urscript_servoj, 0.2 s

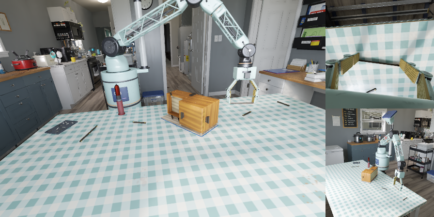R joints -71 62 78 -10 39 90, 369 870 11, 10 -2 -99, 21 98 0, 154. Torso joints 155. Base. Camera 1327 231 430, -92 8 -39, 11 99 -6
servoj([-1.2374, 1.0899, 1.3683, -0.1676, 0.6734, 1.5752])
rq_move(32)
set_torso([0.155])
set_base([0.000, 0.000, 0.0000])

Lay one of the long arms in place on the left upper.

servoj([-1.2048, 1.0829, 1.3679, -0.0377, 0.6738, 1.4593])
rq_move(49)
